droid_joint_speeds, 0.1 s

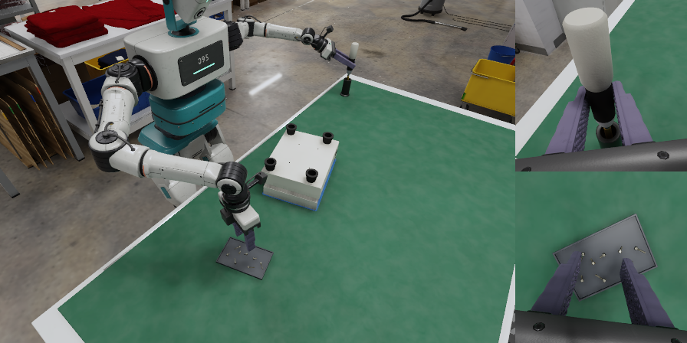R joints 85 45 -90 73 -88 81 -44, 565 -299 79, 3 10 -99, 95 -31 0, 50. L joints 113 124 -114 96 -112 25 10, 370 765 167, 77 43 -47, 49 -87 0, 29. Torso joints 315. Base. Camera 916 -694 840, -45 58 -68, 79 61 0

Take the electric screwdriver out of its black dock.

[0.08, -0.10, -0.13, 0.24, -0.29, -0.02, 1.63, 0.92, -0.14, -0.04, 0.50, 0.12, 0.15, 0.40, -0.02, 1.00, 0.000, 0.000, 0.000, 0.00]
